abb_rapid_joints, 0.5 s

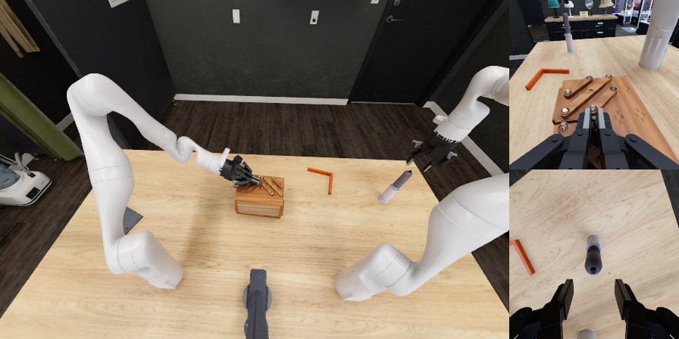R joints -47 24 -18 85 8 73 -2, 439 -593 1030, 0 0 -100, -50 -87 0, 50. L joints -20 52 -32 117 -64 50 155, 401 35 925, -16 -92 -36, -98 18 -1, 6. Camera -84 4 1581, 64 4 -77, 6 -100 0
T_ROB_R: MoveAbsJ [-47.2,24.0,-18.3,84.5,7.6,72.7,-1.8], vmax, fine, tool0;
T_ROB_R: g_MoveTo 49.8;
T_ROB_L: MoveAbsJ [-20.3,51.6,-31.7,116.9,-63.6,50.0,154.9], vmax, fine, tool0;
T_ROB_L: g_MoveTo 6.2;

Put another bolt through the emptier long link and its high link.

T_ROB_L: MoveAbsJ [-20.1,52.2,-31.6,116.8,-63.7,49.6,155.3], vmax, fine, tool0;
T_ROB_L: g_MoveTo 5.2;
